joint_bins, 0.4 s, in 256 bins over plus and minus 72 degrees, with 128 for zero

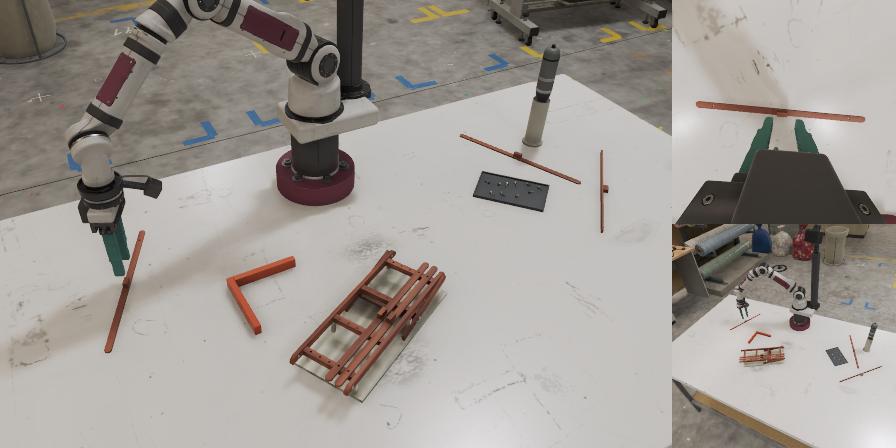R joints 73 47 87 -14 54 27, 135 -440 58, 0 -1 -100, -92 40 0, 31. Camera 1057 -483 827, -69 35 -63, 45 89 0

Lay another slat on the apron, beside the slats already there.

127 134 126 130 123 131 89
